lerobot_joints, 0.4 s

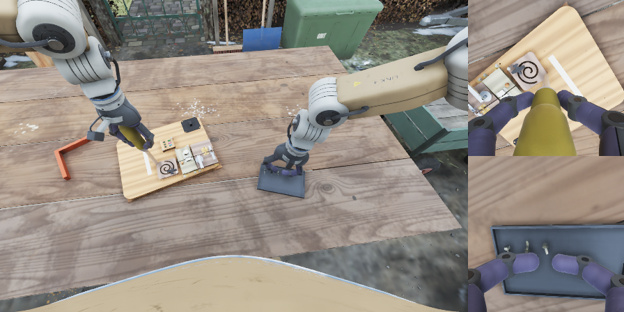R joints 95 13 -129 92 -45 2 -84, 395 -147 17, 3 11 -99, -30 -95 -11, 12, tips 0 -15 130, 0 14 130. L joints 110 30 -116 99 -72 13 57, 408 256 156, -1 1 -100, 19 98 1, 21, tips 0 19 145, 0 -19 146. Torso joints 490. Base. Head 0 57. Camera 93 0 586, 54 0 -84, 0 -100 0
{"right_j1.pos": 95.1, "right_j2.pos": 13.3, "right_j3.pos": -129.1, "right_j4.pos": 92.0, "right_j5.pos": -44.8, "right_j6.pos": 1.7, "right_j7.pos": -84.2, "right_grip.pos": 9, "right_thumb_x.pos": 0.0, "right_thumb_y.pos": -14.9, "right_thumb_z.pos": 130.3, "right_index_x.pos": 0.0, "right_index_y.pos": 13.6, "right_index_z.pos": 130.4, "left_j1.pos": 110.2, "left_j2.pos": 30.2, "left_j3.pos": -115.8, "left_j4.pos": 99.4, "left_j5.pos": -72.0, "left_j6.pos": 13.1, "left_j7.pos": 56.5, "left_grip.pos": 17, "left_thumb_x.pos": 0.0, "left_thumb_y.pos": 18.8, "left_thumb_z.pos": 145.1, "left_index_x.pos": 0.0, "left_index_y.pos": -18.7, "left_index_z.pos": 145.7, "t1.pos": 490.1, "forward.pos": 0.0, "left.pos": 0.0, "turn_left.pos": 0.0, "pan.pos": -0.1, "tilt.pos": 57.0}

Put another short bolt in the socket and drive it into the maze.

{"right_j1.pos": 95.1, "right_j2.pos": 13.3, "right_j3.pos": -129.1, "right_j4.pos": 92.0, "right_j5.pos": -44.8, "right_j6.pos": 1.7, "right_j7.pos": -84.2, "right_grip.pos": 9, "right_thumb_x.pos": 0.0, "right_thumb_y.pos": -14.8, "right_thumb_z.pos": 130.3, "right_index_x.pos": 0.0, "right_index_y.pos": 13.6, "right_index_z.pos": 130.3, "left_j1.pos": 110.0, "left_j2.pos": 29.6, "left_j3.pos": -115.6, "left_j4.pos": 99.3, "left_j5.pos": -72.2, "left_j6.pos": 13.4, "left_j7.pos": 56.9, "left_grip.pos": 5, "left_thumb_x.pos": 0.0, "left_thumb_y.pos": -9.7, "left_thumb_z.pos": 130.2, "left_index_x.pos": 0.0, "left_index_y.pos": 23.0, "left_index_z.pos": 118.9, "t1.pos": 490.1, "forward.pos": 0.0, "left.pos": -0.2, "turn_left.pos": 0.0, "pan.pos": -0.1, "tilt.pos": 57.0}
